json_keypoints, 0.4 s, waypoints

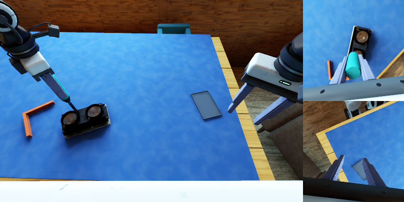R 340 -260 246, 0 0 -100, 53 85 0, 60. L 458 322 196, -1 0 -100, -74 -67 1, 33. Base. Head 0 56. Camera 141 0 603, 56 0 -83, 0 -100 0
{"right": {"points": [340.5, -260.0, 365.9, 318.8, -294.4, 246.1, 361.2, -226.1, 245.8]}, "left": {"points": [459.0, 322.0, 315.8, 438.2, 303.8, 196.0, 477.5, 339.7, 195.6]}, "base": [0.0, 0.0, 0.000], "head": [-0.002, 0.977]}

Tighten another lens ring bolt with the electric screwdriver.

{"right": {"points": [340.2, -260.3, 365.8, 318.5, -294.6, 246.0, 360.9, -226.2, 245.7]}, "left": {"points": [458.9, 322.0, 316.8, 450.4, 314.7, 196.9, 465.3, 328.7, 196.7]}, "base": [0.0, 0.1, 0.000]}
